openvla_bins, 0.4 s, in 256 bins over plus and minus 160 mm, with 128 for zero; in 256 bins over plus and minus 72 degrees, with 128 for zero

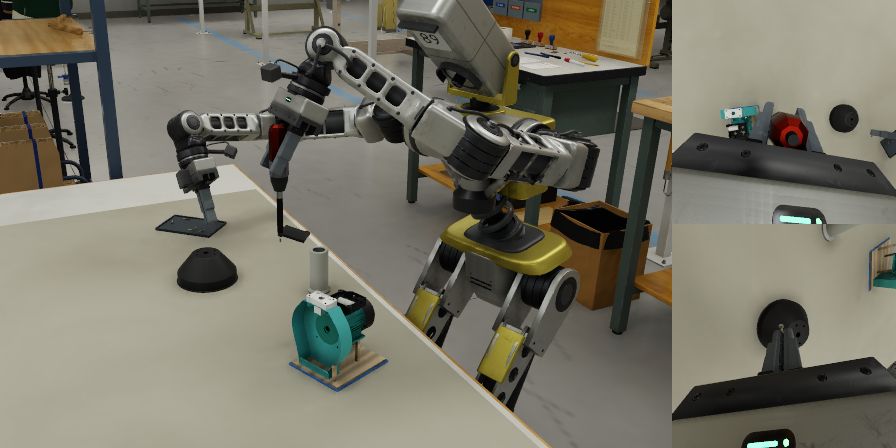R -273 -13 1638, 28 96 -8, 47 -21 -86, 3. L -104 -100 1252, -43 89 12, -46 -33 82, 30. Base. Camera 724, 1 -93 -38

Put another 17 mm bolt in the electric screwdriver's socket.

162 137 64 124 170 109 12 123 132 135 128 128 128 46 128 128 128
